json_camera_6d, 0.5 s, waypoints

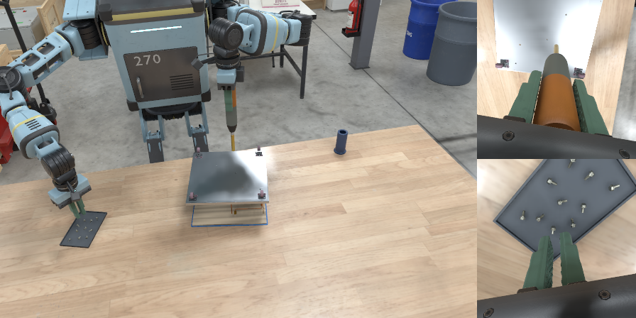R -518 175 1232, 4 79 62, -63 50 -59, 10. L -25 -163 1114, 4 78 62, 10 -62 78, 34. Base. Camera 927, -4 -78 -62
{"right": {"position": [-0.518, 0.175, 1.232], "rotation": [0.772, 0.367, -0.519, -0.635, 0.497, -0.592], "gripper": 0.010}, "left": {"position": [-0.025, -0.163, 1.114], "rotation": [-0.994, -0.034, 0.106, 0.104, -0.622, 0.776], "gripper": 0.034}, "base": [0.000, 0.000, 0.000]}

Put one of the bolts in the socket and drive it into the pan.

{"right": {"position": [-0.520, 0.183, 1.251], "rotation": [0.523, 0.509, -0.683, -0.851, 0.349, -0.391], "gripper": 0.010}, "left": {"position": [-0.025, -0.164, 1.113], "rotation": [-0.994, -0.033, 0.106, 0.104, -0.621, 0.777], "gripper": 0.001}, "base": [0.000, 0.000, 0.000]}
